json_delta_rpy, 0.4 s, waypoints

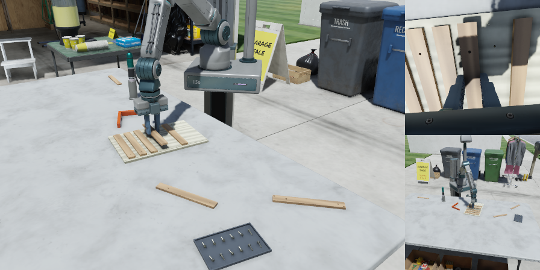R 576 -149 40, 0 0 -100, -63 77 0, 22. Base. Camera 1607 221 556, -88 -16 -44, -18 98 0

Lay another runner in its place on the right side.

{"arm": {"position": {"x": 0.2, "y": 0.2, "z": -7.3}, "rotation": {"roll": 0.0, "pitch": -0.3, "yaw": 0.0}, "grip": 0.00}}
